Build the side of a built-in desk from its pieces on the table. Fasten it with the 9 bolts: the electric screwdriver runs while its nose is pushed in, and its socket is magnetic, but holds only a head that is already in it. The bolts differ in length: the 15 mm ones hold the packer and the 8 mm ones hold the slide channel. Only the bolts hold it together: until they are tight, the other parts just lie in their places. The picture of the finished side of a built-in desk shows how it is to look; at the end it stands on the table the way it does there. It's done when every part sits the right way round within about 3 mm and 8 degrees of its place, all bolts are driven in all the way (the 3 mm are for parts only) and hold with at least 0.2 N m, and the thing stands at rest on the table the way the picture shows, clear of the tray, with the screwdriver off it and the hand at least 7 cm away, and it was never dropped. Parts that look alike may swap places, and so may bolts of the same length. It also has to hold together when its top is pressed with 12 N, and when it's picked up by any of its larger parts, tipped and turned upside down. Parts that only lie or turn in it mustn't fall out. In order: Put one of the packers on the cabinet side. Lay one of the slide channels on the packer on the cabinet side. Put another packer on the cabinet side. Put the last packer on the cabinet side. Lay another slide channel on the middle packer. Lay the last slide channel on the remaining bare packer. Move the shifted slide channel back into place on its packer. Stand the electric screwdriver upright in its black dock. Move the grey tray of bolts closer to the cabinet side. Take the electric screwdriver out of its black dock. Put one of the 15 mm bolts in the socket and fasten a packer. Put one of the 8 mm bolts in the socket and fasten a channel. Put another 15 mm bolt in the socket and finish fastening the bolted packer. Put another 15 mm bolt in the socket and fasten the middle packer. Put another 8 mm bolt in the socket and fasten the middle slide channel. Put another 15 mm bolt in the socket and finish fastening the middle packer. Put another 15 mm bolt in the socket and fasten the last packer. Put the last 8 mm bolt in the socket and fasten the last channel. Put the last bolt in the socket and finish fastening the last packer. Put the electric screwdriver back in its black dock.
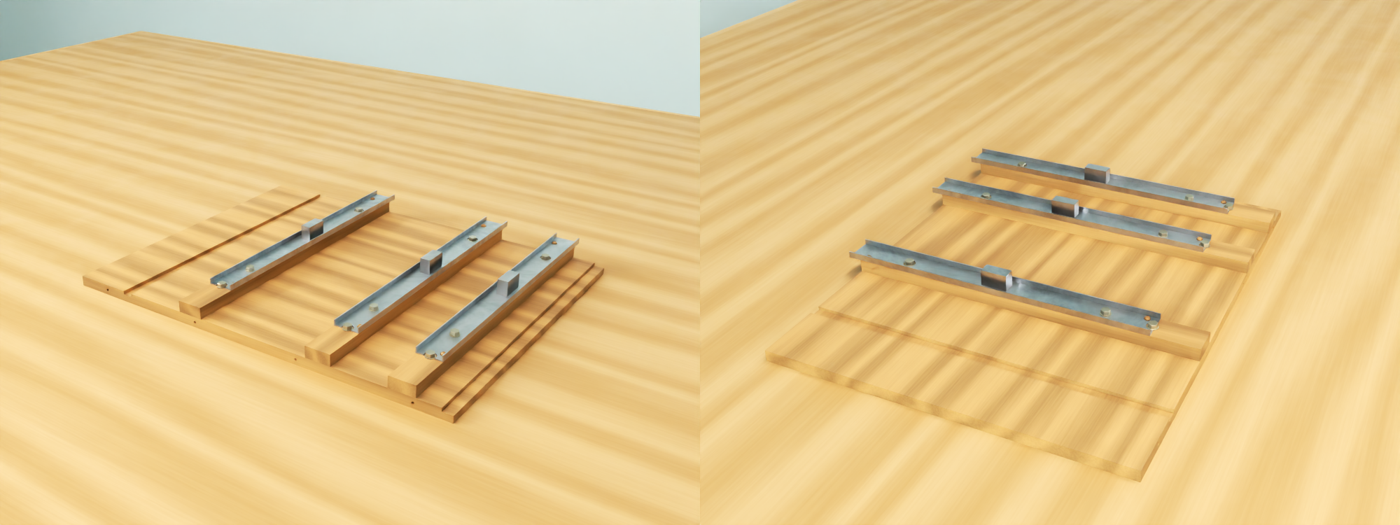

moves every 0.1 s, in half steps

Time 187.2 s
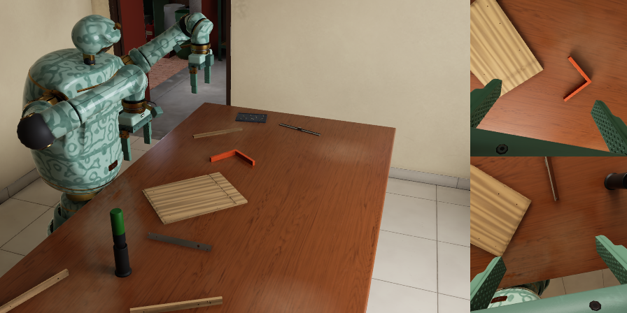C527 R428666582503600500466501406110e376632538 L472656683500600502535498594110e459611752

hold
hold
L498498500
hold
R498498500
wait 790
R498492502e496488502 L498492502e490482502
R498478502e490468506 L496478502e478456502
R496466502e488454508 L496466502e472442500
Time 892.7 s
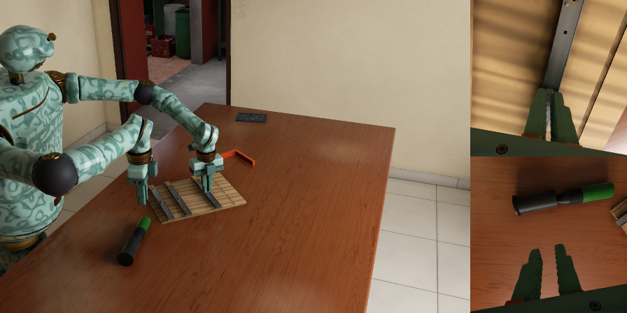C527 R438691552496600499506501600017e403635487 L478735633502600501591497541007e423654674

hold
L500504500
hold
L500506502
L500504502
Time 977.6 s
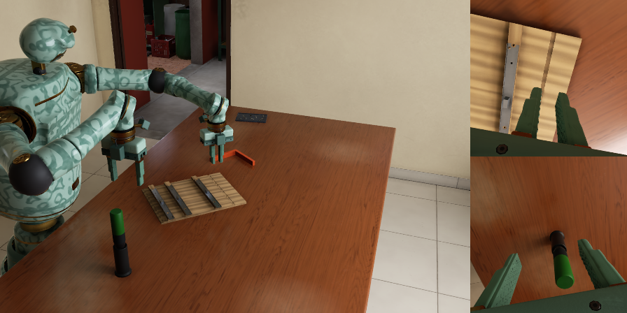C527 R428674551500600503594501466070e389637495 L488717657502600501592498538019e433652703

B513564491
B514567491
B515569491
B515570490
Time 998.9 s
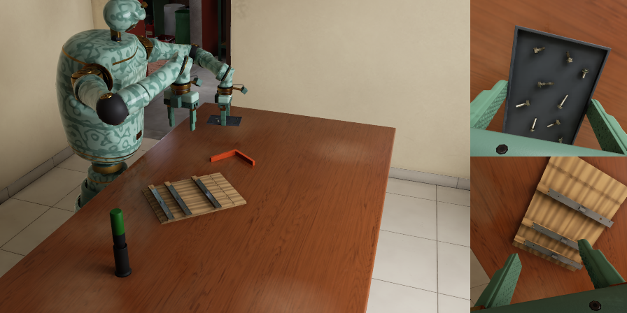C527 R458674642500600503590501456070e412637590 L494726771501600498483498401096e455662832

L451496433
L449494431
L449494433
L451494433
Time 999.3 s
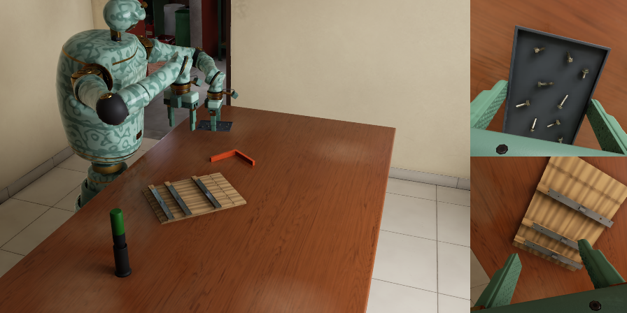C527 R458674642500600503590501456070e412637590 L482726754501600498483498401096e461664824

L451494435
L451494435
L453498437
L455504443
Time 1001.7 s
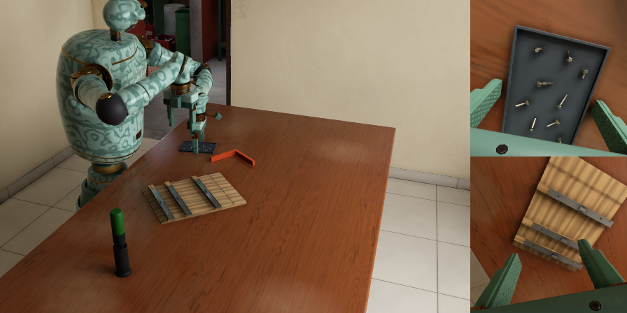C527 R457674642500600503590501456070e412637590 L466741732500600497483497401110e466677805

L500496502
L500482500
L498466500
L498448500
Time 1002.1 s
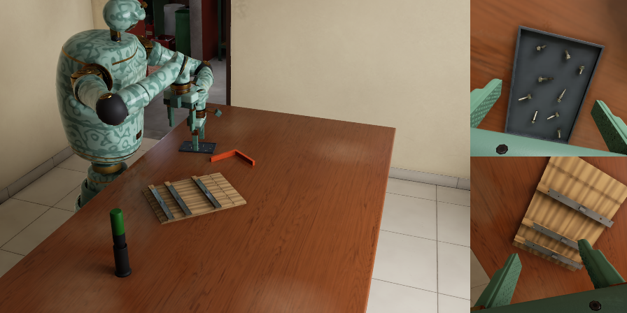C527 R457674642500600503590501456070e412637590 L466737732500600497483497401110e467674805

L498434500
L500434500
L500444500500500500500
L500464500
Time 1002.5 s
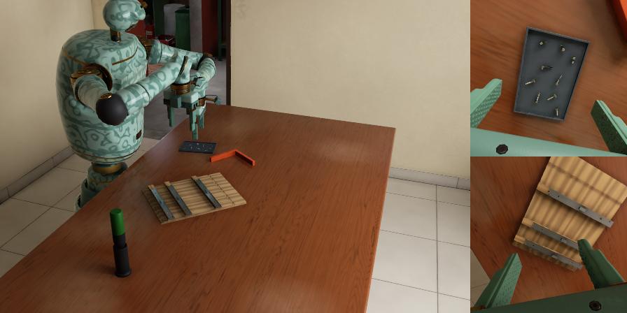C527 R457674642500600503590501456070e412637590 L466723732501600497483497401110e471665805

L500484500
hold
hold
hold
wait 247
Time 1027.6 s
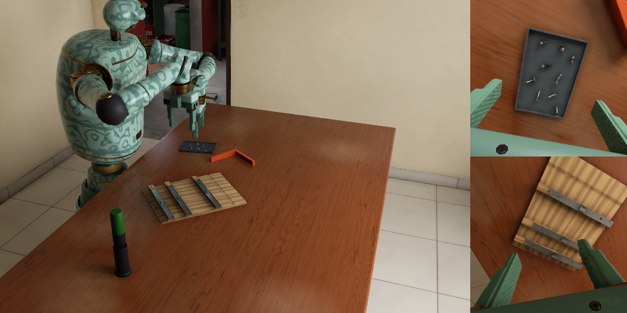C527 R457674642500600503590501456070e412637590 L466722732500600497483497401110e471664805

B500497499
B499491498
B498483496
B498474494
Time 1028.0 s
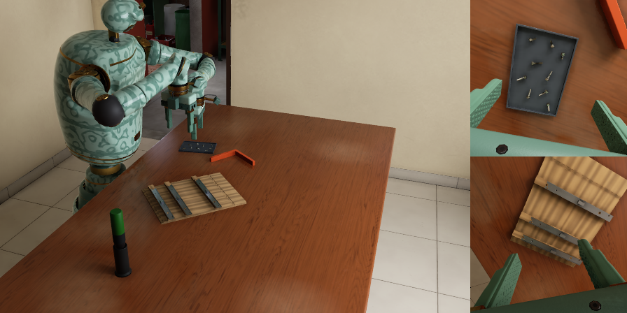C527 R455674637500600503590501456070e410637586 L464722727500600497482497402110e471664801

B498467493
B497461492
B496455490
B495450489
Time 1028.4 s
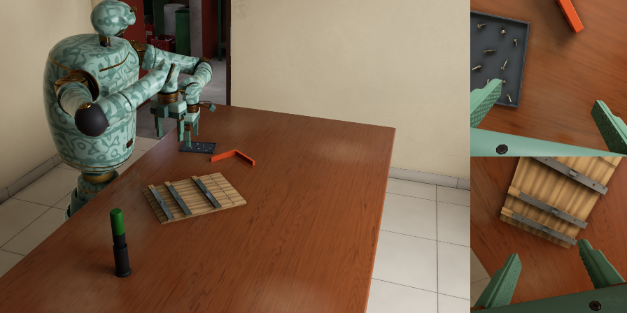C527 R448674617500600503588501453070e402637570 L460722707500600497480497402110e468664783

B495447488
B495444488
B495443487
B495442487
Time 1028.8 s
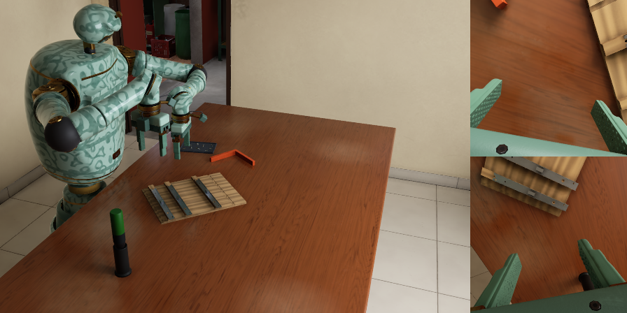C527 R437674591501600503587501450070e389637546 L452722681500600497476497403110e463664756

B495443487
B495445488
B496449489
B496453490
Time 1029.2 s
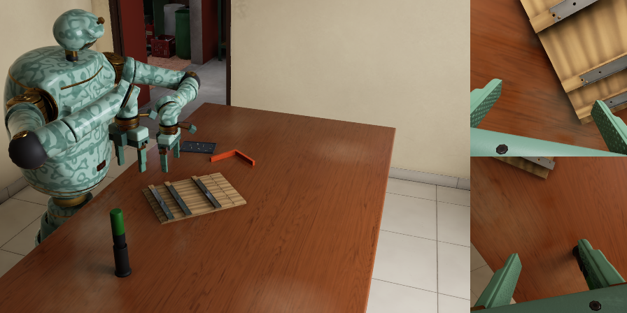C527 R425674567501600503585501447070e376637523 L443722655500600497473498404110e457664730

B496458491
B497465492
B498472493
B499479495
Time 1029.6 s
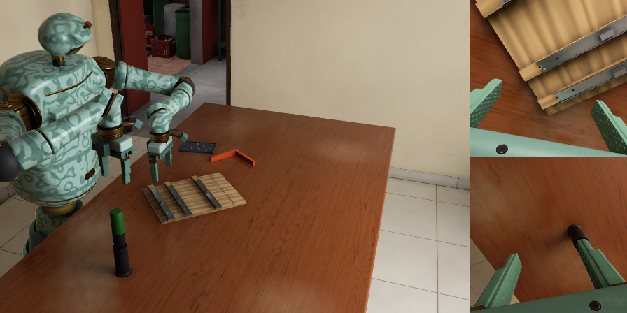C527 R418674552501600503584501445070e367637507 L438722640500600497471498404110e453664713

B499487497
hold
hold
hold
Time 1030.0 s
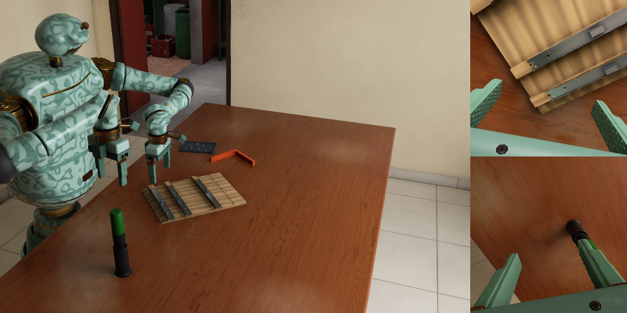C527 R417674550501600503583501445070e365637504 L437722638500600497470497405110e452664709

hold
hold
hold
hold
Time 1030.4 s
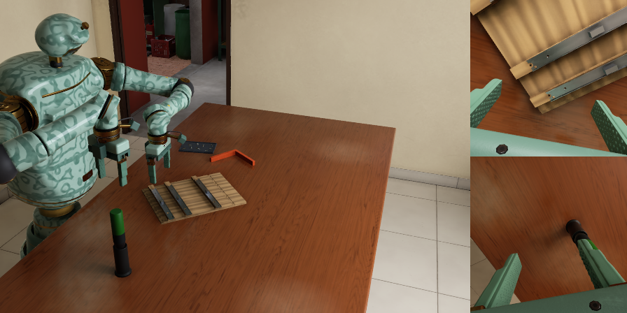C527 R417674550501600503583501445070e365637504 L437722638500600497470497405110e452664709

hold
hold
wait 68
R500500500500502500503
R500500494500512500500
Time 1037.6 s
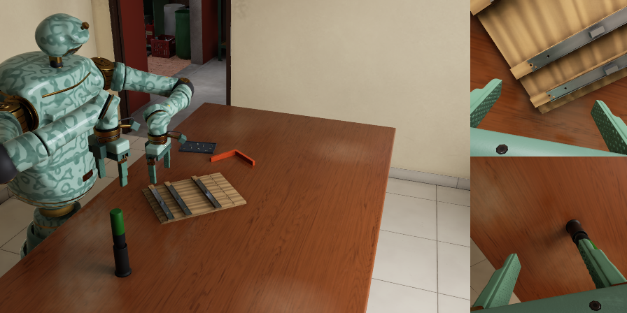C527 R417674550501600503583501444073e365637504 L437722638500600497470497405110e452664710

R502500486500524500494
R504500478500540500500
R504502470500552500500
R504504466500562500500
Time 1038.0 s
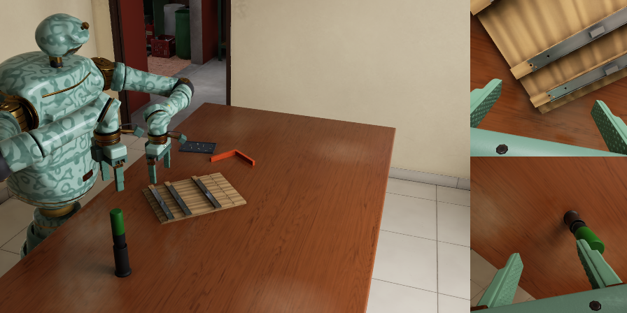C527 R417675544502600503560501420066e362636504 L437722638500600497470497405110e452664710

R507504464500568498495
R509502462500570498500
R509502460500570500497
R507504462500568500500
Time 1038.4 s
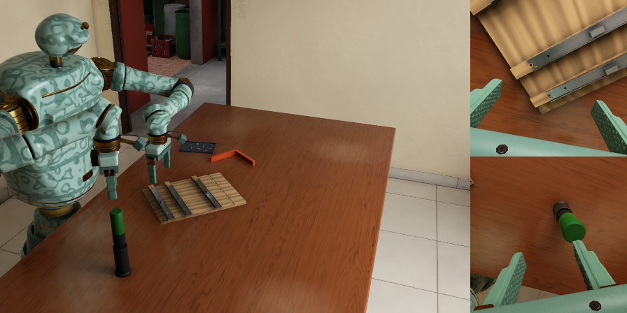C527 R418676537503600502512501401058e358635503 L437722638500600497470497405110e452664710

R507504464500564500500
R506506470500556500500
R506508476500546500500
R504514482500532500500
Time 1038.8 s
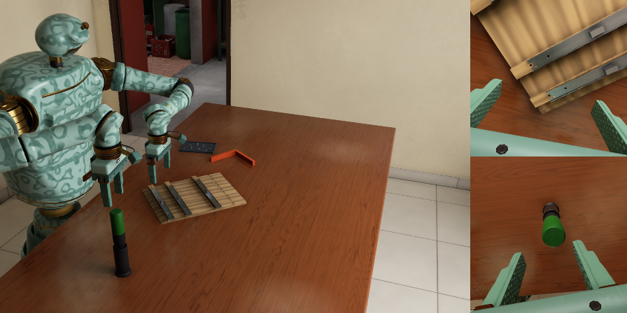C527 R420677532503600501476502403058e356634502 L437722638500600497470497405110e452664710

R500516488500520500503
R498510494
R500502498500502498494
R500500502
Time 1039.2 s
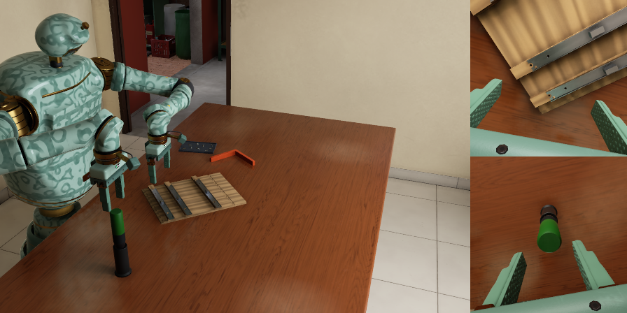C527 R420680530504600501467502405055e355635502 L437722638500600497470497405110e452664710

hold
hold
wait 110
R498506500
R500522500
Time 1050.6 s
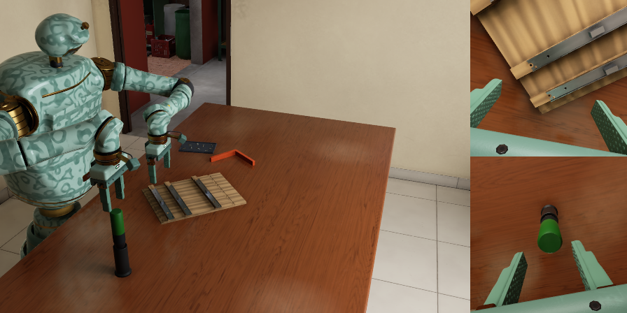C527 R420681530504600501468502405055e355635502 L437722638500600497470497405110e452664710

R500540498
R502552498
R502554498
R500546498
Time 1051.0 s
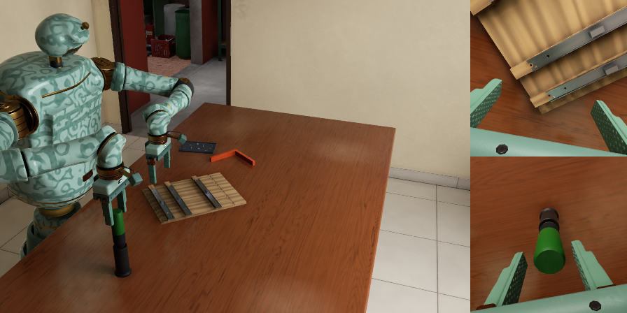C527 R420692530504600501468502405055e355640502 L437722638500600497470497405110e452664710

R500538498
R500534500
R500532500
R500528500
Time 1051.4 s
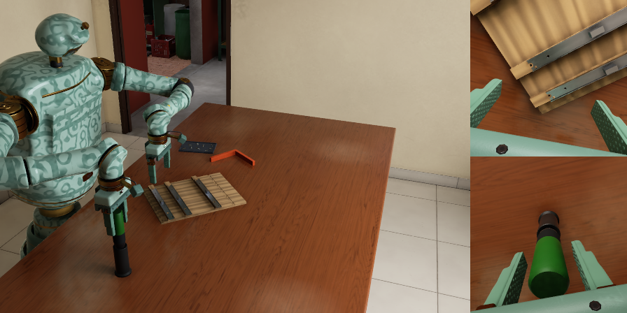C527 R420699529504600501468502405055e355643501 L437722638500600497470497405110e452664710

R500524500
R500518500
R498514500
R498510500
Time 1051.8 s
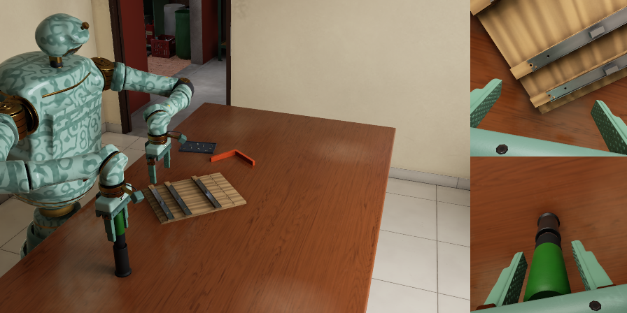C527 R420703529504600501468502405055e355645502 L437722638500600497470497405110e452664710

hold
R500502502
hold
hold
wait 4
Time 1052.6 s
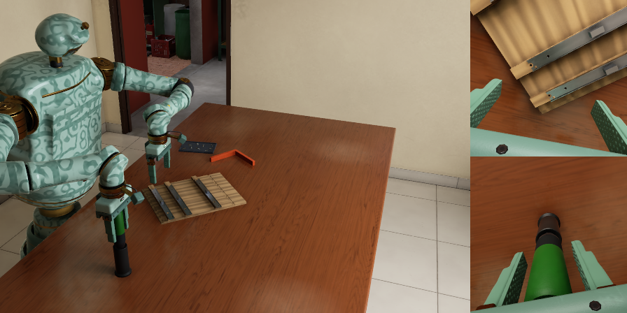C527 R420704529504600501468502405055e355645502 L437722638500600497470497405110e452664710

R498498500500500500460
R498498500500500500460
R500498500500500500462
hold
hold
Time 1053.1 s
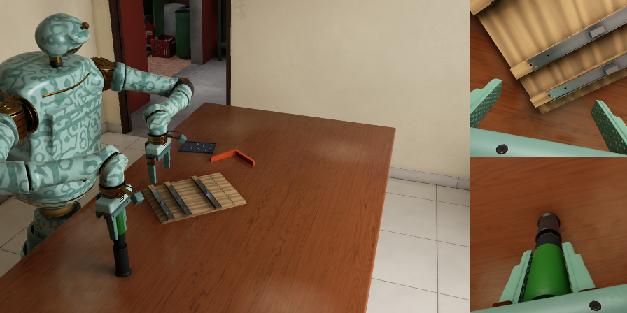C527 R420704529504600501468502405034e355645502 L437722638500600497470497405110e452664710

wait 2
R498486500
R498470500
R498444500
R500424500
